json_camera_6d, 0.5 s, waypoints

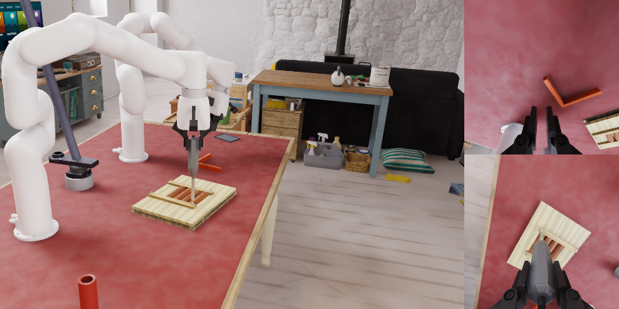R -123 -40 1397, -4 94 35, -100 -1 -9, 33. L -86 -133 1947, -26 94 21, 53 32 -79, 13. Camera 713, 4 -94 -35
{"right": {"position": [-0.123, -0.040, 1.397], "rotation": [0.078, 0.350, -0.933, -0.996, -0.011, -0.087], "gripper": 0.033}, "left": {"position": [-0.086, -0.133, 1.947], "rotation": [0.811, 0.091, 0.578, 0.526, 0.319, -0.788], "gripper": 0.013}}

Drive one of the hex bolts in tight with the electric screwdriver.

{"right": {"position": [-0.123, -0.041, 1.396], "rotation": [0.078, 0.350, -0.933, -0.996, -0.010, -0.087], "gripper": 0.020}, "left": {"position": [-0.086, -0.132, 1.948], "rotation": [0.810, 0.092, 0.580, 0.528, 0.319, -0.787], "gripper": 0.013}}
